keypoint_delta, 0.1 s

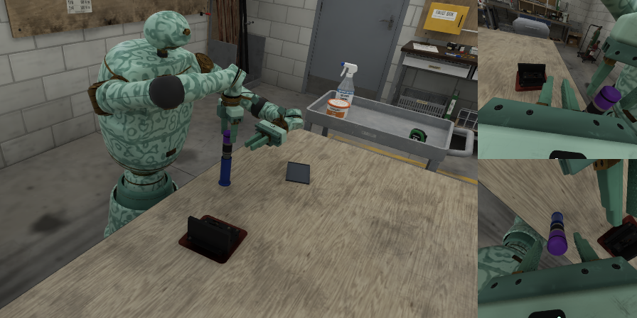R 12 576 1152, 0 100 0, 46 0 -89, 62. L 90 570 1076, -72 22 -66, -67 0 74, 17. Base. Camera 784, 4 50 86, 100 -9 0

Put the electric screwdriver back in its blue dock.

R500467502500500500500500500 L500500500 B500500500
